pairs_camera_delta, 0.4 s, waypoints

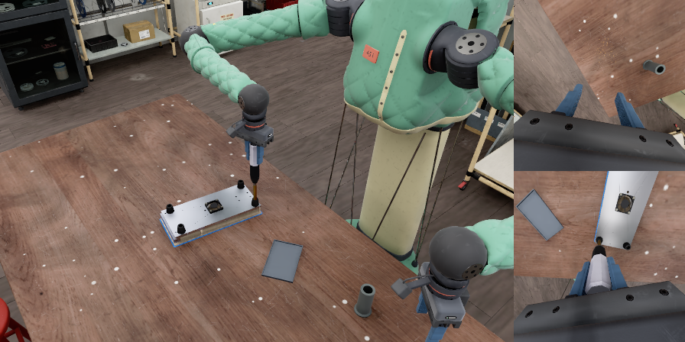R -7 -41 1381, 1 79 62, -81 -36 47, 29. L 334 299 859, 0 78 62, 4 -62 78, 60. Base. Camera 1061, 0 -78 -62

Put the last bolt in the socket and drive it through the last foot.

R: position x=+0 y=+0 z=-1 grip=-10 | L: position x=+0 y=+0 z=+0 | base forward=+0 left=+0 turn_left=+0.0
